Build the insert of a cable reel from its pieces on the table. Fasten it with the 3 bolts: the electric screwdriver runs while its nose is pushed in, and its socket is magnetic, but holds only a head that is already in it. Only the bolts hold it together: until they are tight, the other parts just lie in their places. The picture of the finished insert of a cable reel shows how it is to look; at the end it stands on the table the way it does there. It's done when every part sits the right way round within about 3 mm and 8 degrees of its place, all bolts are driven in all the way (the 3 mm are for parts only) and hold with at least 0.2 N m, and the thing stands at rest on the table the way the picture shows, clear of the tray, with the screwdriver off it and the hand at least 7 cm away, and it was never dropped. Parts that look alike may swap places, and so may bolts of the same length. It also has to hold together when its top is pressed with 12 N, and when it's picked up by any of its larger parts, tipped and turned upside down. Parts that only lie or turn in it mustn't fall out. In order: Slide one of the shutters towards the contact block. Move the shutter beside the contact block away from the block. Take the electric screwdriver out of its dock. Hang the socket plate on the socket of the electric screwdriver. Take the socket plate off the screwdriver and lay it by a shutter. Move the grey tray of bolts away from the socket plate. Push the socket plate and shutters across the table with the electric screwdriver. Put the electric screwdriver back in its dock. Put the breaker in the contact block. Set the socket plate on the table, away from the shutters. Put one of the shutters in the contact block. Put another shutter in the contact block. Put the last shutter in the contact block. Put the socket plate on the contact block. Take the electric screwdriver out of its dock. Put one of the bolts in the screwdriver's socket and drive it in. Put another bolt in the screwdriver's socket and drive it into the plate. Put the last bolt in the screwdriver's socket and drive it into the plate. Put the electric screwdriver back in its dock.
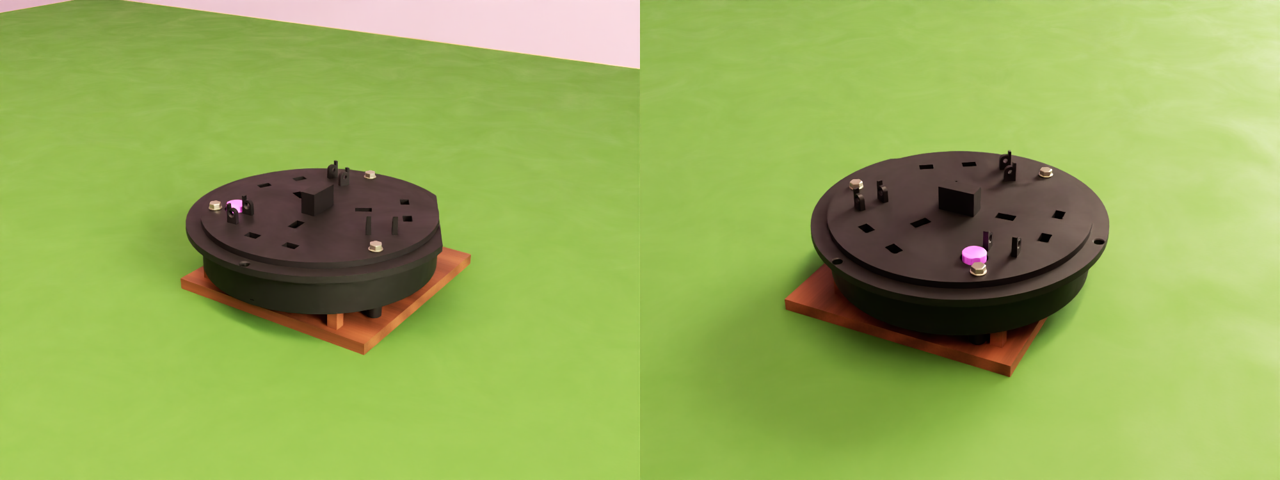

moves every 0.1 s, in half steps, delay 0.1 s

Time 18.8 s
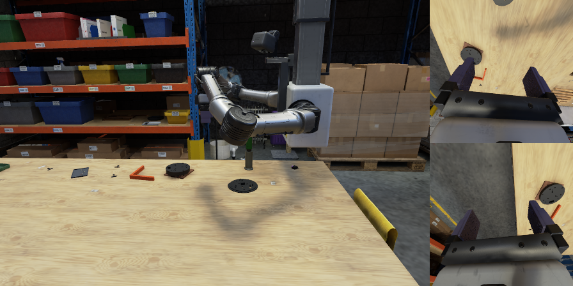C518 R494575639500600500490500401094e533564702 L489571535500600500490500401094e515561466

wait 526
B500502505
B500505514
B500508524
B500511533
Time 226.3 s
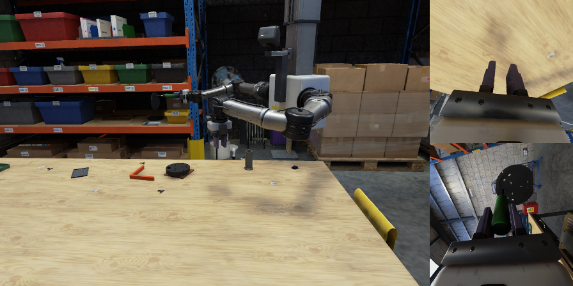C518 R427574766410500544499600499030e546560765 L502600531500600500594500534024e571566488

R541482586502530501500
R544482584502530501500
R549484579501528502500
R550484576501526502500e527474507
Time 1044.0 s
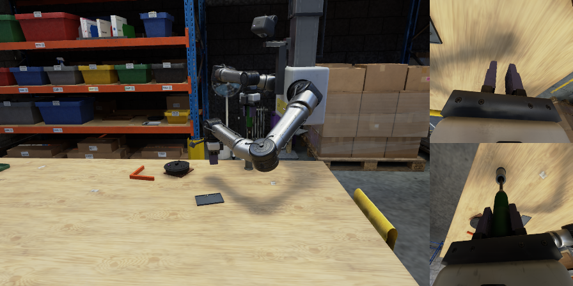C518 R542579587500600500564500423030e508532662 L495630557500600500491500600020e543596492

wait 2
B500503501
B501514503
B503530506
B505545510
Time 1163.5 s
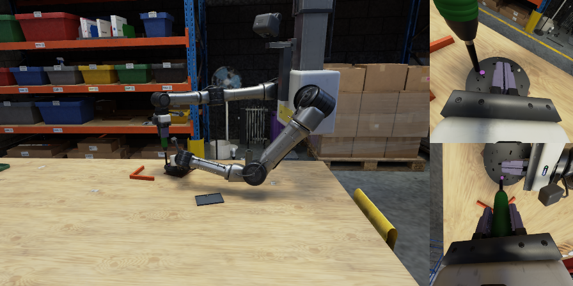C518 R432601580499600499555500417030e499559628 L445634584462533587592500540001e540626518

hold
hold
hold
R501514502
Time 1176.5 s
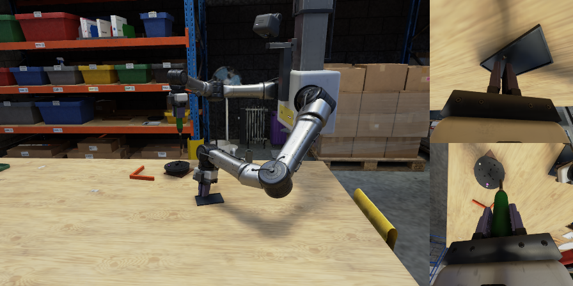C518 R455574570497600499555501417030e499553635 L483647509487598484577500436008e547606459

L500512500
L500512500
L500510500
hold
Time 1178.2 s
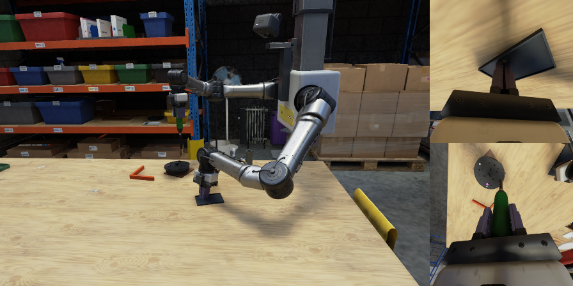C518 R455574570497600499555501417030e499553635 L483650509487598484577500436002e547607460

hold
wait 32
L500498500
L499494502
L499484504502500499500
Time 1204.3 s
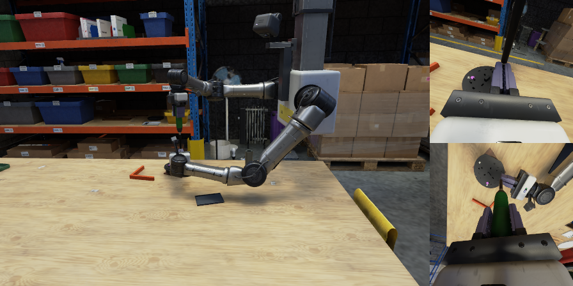C518 R455574570496600498555500417030e499553635 L454619571495501600600500505003e537623509

L506498502
L503498503
L501498504
L498498506
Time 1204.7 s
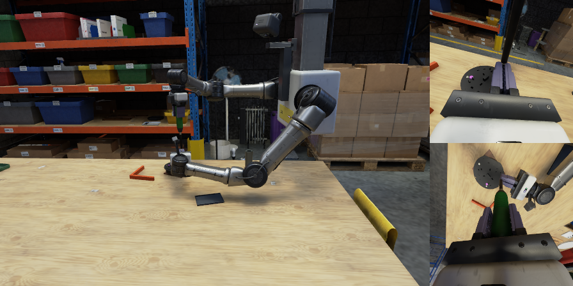C518 R455574570498600498555500417030e499553635 L455619571495501600600500505003e538623509

L497498505
L495498503
L494496500
L495496497
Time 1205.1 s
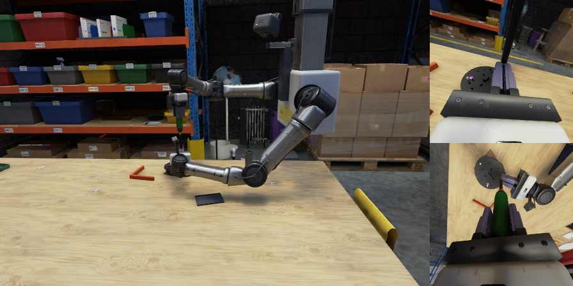C518 R455574570497600499555501417030e499553635 L455620572495501600600500505003e537623509

hold
L502498499
L504496501
L502494501
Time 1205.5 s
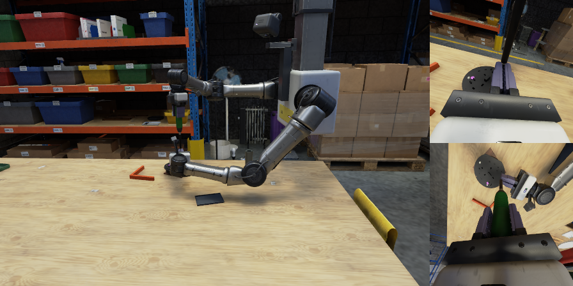C518 R455574570497600499555501417030e499553635 L455619571495501600600500505003e537623509

L498490499
L498490499
L498490499
L500492500
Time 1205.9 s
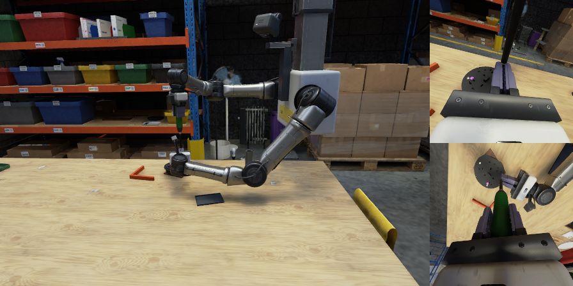C518 R455573570497600499555501417030e499553635 L455618571495501600600500505003e537623509

hold
hold
L498498499
L500502500
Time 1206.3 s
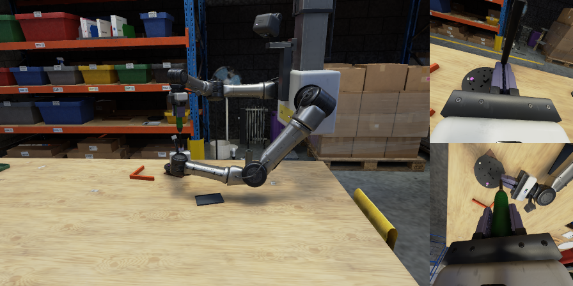C518 R455573570497600499555501417030e499553635 L455618571495501600600500505003e537623509

R500506500500502500500 L500502500502498501500
hold
hold
hold
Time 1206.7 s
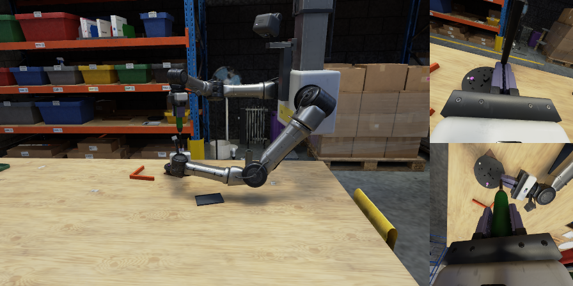C518 R455573570497600499555501416030e499553635 L455619571494501600600500506003e537623509

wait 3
L500500500
L498504499
L499504502
L499504502
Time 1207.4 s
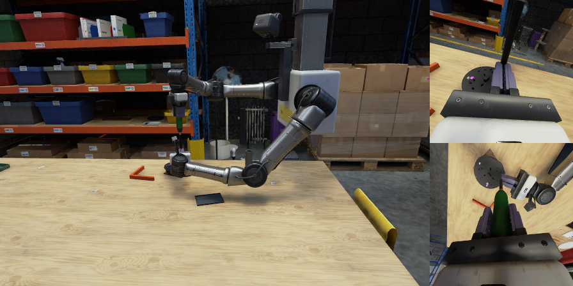C518 R455574570497600499555501416030e499553635 L455619571494500600600500506003e537623509

L500504500
L500506500
L500508500
L500512500
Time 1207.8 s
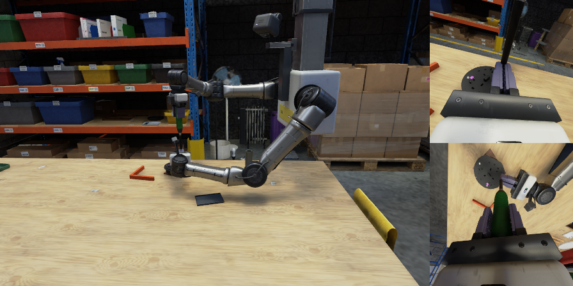C518 R455575570497600499555501416030e499553635 L455620571494500600600500506003e537623509

L500514500
L498516499
L498516499
L500514500
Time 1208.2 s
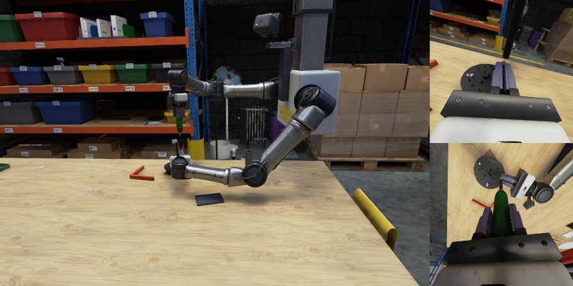C518 R455574570497600499555501416030e499553635 L454623571494500600600500506003e537623510

L500514500
L500512500
hold
L500502500
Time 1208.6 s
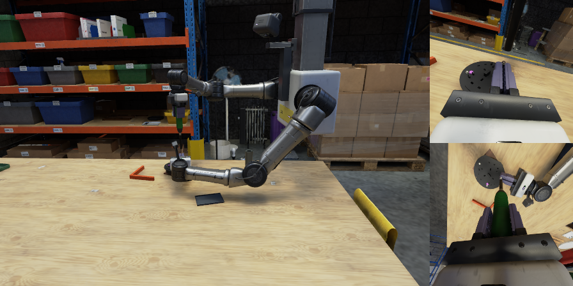C518 R455574570497600499555501416030e499553635 L455626571494500600600500506003e537623510

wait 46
L500498500
L500496500
L498492499
L498488499
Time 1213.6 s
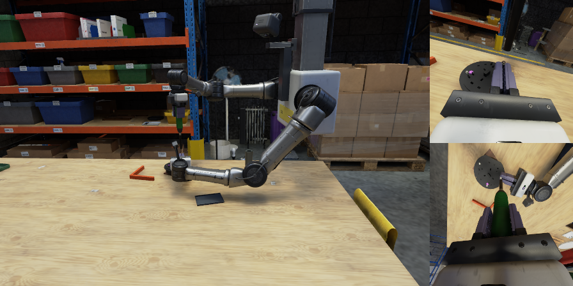C518 R455574570497600499555501416030e499553635 L455625571494500600600500506003e537623510

L498484499
L500484500
L500486500
L500490500
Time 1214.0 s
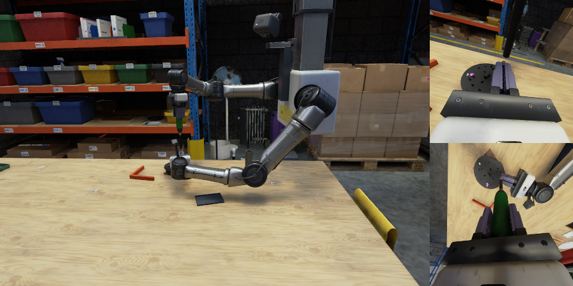C518 R455574570497600499555501416030e499553635 L455622571494500600600500506003e537623510

L500492500
hold
hold
hold
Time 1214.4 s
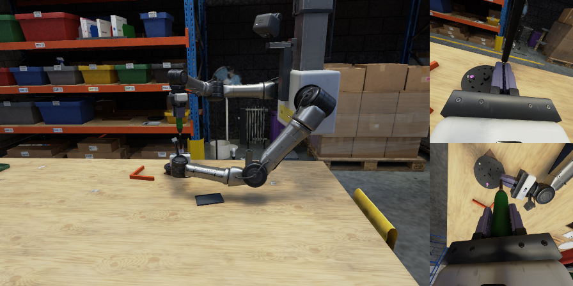C518 R455574570497600499555501416030e499553635 L455621571494500600600500506003e537623509

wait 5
L499498502
L499496502
L500494500
L501494498
L501494498
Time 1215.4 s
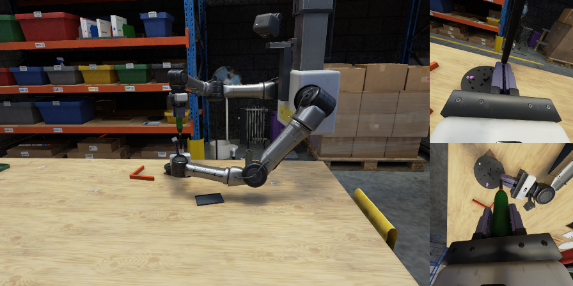C518 R455574570497600499555501416030e499553635 L455620571494500600600500506003e537623509

L498496499
L494498500
L494498498
L499498498
